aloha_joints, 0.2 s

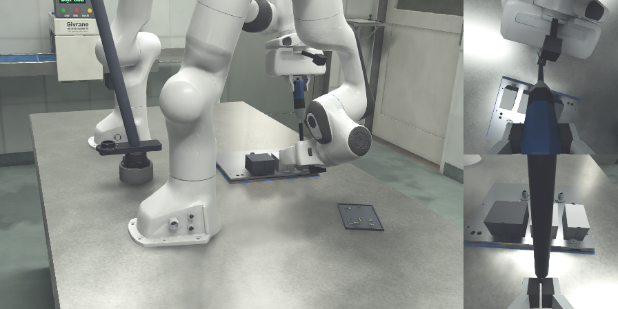R joints -32 18 28 149 74 58 19, 435 -236 101, 0 89 -45, 100 0 0, 2. L joints 59 14 -7 111 16 43 -33, 435 -171 291, 1 -28 -96, -97 -23 6, 30. Camera -304 -1487 591, 36 88 -32, 93 -37 3
[1.036, 0.237, -0.114, 1.939, 0.278, 0.748, -0.579, 0.38, -0.558, 0.306, 0.483, 2.599, 1.297, 1.016, 0.327, 0.02]

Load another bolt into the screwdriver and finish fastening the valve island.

[1.035, 0.237, -0.113, 1.941, 0.280, 0.745, -0.581, 0.00, -0.558, 0.306, 0.483, 2.599, 1.297, 1.016, 0.327, 0.00]
